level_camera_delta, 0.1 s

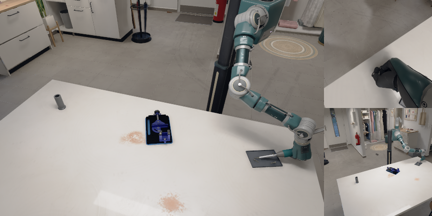R 681 866 646, 20 77 60, 20 57 -80, 0, tips 35 65 102, 20 39 67, 6 35 70, -9 29 67, -22 30 68. Base. Camera 886, 0 66 75, 100 0 0

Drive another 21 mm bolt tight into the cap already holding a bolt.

R493500501500500501500t499501499i500506490m500508487r499514485l501509477
